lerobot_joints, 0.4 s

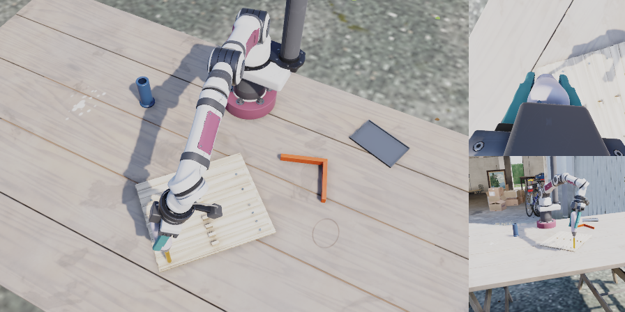R joints -14 61 40 -47 91 55, 577 58 162, 15 -31 -94, -90 -44 0, 36. Camera 862 392 1091, -49 -25 -83, -46 89 0
{"j1.pos": -13.8, "j2.pos": 60.7, "j3.pos": 39.8, "j4.pos": -47.0, "j5.pos": 91.0, "j6.pos": 55.3, "grip.pos": 45}

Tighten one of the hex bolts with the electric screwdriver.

{"j1.pos": -13.8, "j2.pos": 61.2, "j3.pos": 39.7, "j4.pos": -46.8, "j5.pos": 90.6, "j6.pos": 55.5, "grip.pos": 32}
